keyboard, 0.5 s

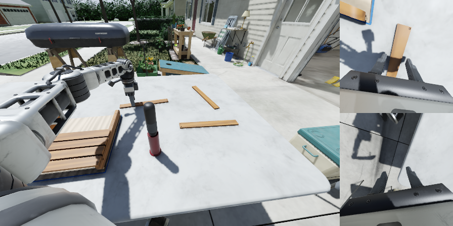R 406 291 67, 0 100 2, -59 -2 81, 52. L -222 393 578, 0 100 0, -23 0 97, 52. Base. Head 24 40. Camera 424, 0 64 77, 100 0 0

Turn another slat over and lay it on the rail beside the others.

R> d1 r76 w71 i16 L> d1 f15 x40
